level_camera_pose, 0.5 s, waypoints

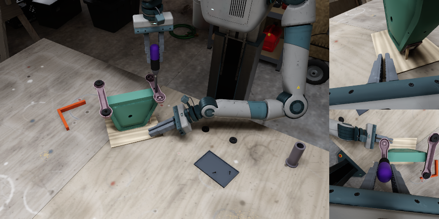R -34 633 915, 2 100 -1, -99 2 -16, 33. L -50 954 841, -88 46 -10, -11 1 99, 8. Base. Camera 976, 0 70 72, 100 0 0
R492658479502600499401502484033 L487739460412546490489501599008 B500500500

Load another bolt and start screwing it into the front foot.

R491659478499600500401499484023 L489747460416553490488500599009
